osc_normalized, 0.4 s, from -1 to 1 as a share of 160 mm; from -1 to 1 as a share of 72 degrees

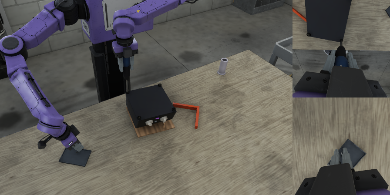R 495 -393 40, -5 34 -94, 99 16 0, 12. L 364 -103 260, 0 0 -100, -16 -99 0, 34. Base. Camera 1193 -460 919, -64 35 -68, 48 88 1

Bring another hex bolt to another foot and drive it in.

[0.000, 0.000, 0.000, 0.000, 0.000, 0.000, 0.75, 0.003, 0.008, 0.017, 0.000, 0.000, 0.000, 1.00, 0.000, 0.000, 0.000]
